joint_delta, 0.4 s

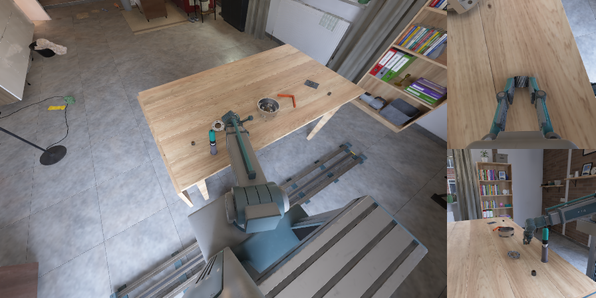R joints 22 73 48 8 -36 -70 91, 483 -312 22, -11 -55 -83, -98 20 0, 26. Torso joints 630. Base. Camera 14 136 844, 45 -26 -85, -50 -87 0

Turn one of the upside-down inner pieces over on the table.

R525518500500566495447489 B500500500
